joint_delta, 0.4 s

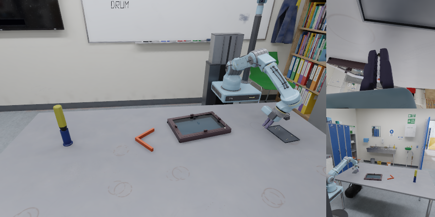R joints 9 59 19 65 -66 85 64, 693 -77 801, -12 -39 -91, 91 32 -26, 6. Torso joints 429. Base. Camera 1537 -765 1414, -87 11 -48, 12 99 0

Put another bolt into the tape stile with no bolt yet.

R527461492613420477284494 T504 B500500500
